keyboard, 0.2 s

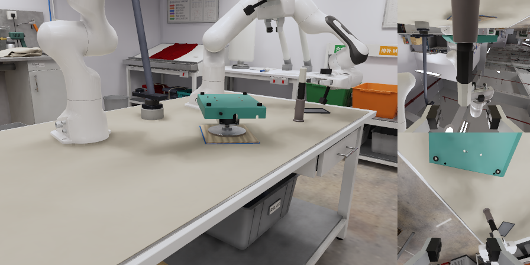R 261 -34 1194, 9 100 2, -27 1 96, 55. L 510 176 1444, -88 1 -48, 48 0 -88, 55. Camera 345, 0 28 96, 100 -2 0

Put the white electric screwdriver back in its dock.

L> d7 r8 w4
